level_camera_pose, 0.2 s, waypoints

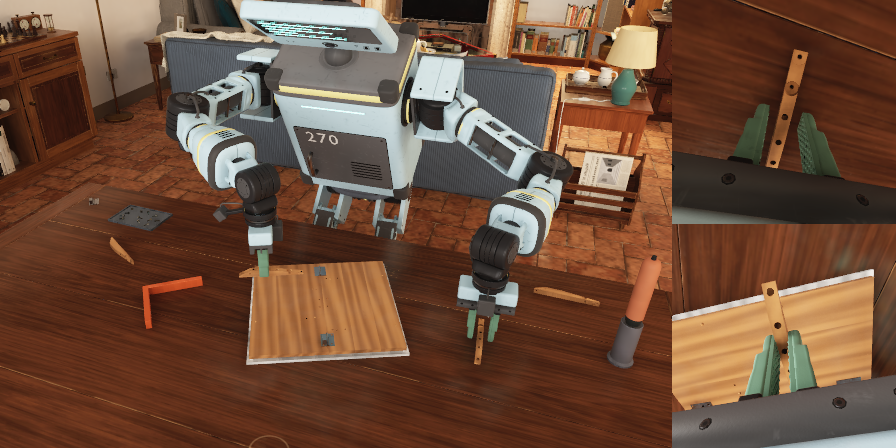R -153 703 1033, 1 100 0, -9 1 100, 10. L 302 769 902, 1 100 0, 96 0 -27, 30. Base. Camera 784, 0 50 87, 100 -1 0
R462676508501600500491501600010 L575692476501600500596500473030 B500500500

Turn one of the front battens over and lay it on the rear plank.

R462676508501600499490501599000 L575692476500600500596500472000
